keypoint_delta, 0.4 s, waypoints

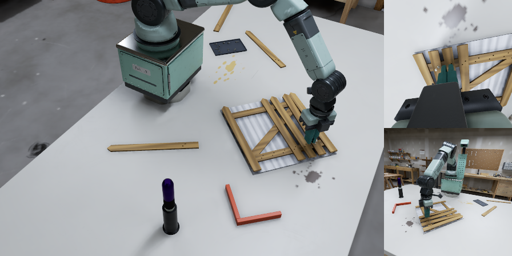R 389 899 817, 0 100 1, -96 0 -28, 5. Camera 958, 0 72 69, 100 0 0

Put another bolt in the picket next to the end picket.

R500504500504501500495501497
